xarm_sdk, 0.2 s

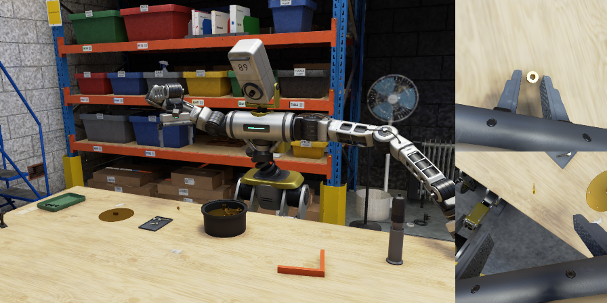R 329 -260 282, -1 0 -100, 76 -65 -1, 110. L 362 806 22, 24 52 -82, 91 -42 0, 27. Base. Camera 1634 596 602, -88 -42 -23, -43 90 -3
right.set_servo_cartesian([329.2, -260.1, 282.2, -179.7, 0.1, 49.8])
right.set_gripper_position(850)
left.set_servo_cartesian([362.5, 806.3, 21.7, -179.9, -35.3, 65.1])
left.set_gripper_position(205)
base.move(0.0, 0.0, 0.0)

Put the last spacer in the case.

left.set_servo_cartesian([363.3, 806.3, 20.1, -179.9, -35.3, 65.0])
